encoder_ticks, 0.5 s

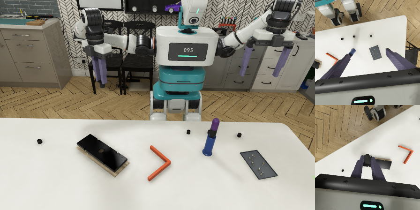R joints 153 78 -123 108 -69 115 -111, 337 -419 314, 0 -1 -100, 62 78 -1, 25. L joints -24 144 46 91 138 -96 33, 415 246 394, 0 1 -100, 5 100 1, 128. Torso joints 312. Base. Camera 1095 -218 718, -81 6 -58, 5 100 4
3794,2934,648,3274,1265,3351,787,25,1776,3687,2574,3078,3620,959,2426,128,312,0,0,2048

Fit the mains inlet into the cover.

3671,2891,758,3253,1265,3328,780,0,1811,3645,2553,3110,3608,947,2448,128,311,0,0,2039
